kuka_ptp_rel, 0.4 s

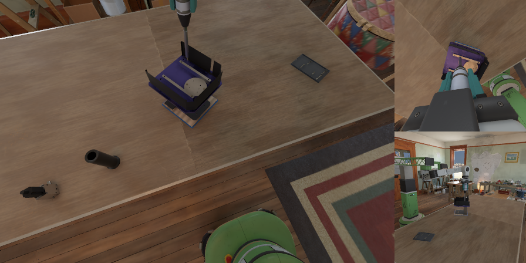R joints 36 100 -80 100 102 -98 97, 875 70 320, 0 0 -100, -52 -85 -1, 36. Torso joints 377. Base. Head -20 68. Camera 495 176 512, 34 -13 -93, -34 -94 0

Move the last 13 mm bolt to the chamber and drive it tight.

PTP_REL {A1 10.23, A2 -1.22, A3 0.96, A4 12.05, A5 0.71, A6 1.29, A7 1.69}
GRIP(0.5)
SET_torso({t1 -2.3})
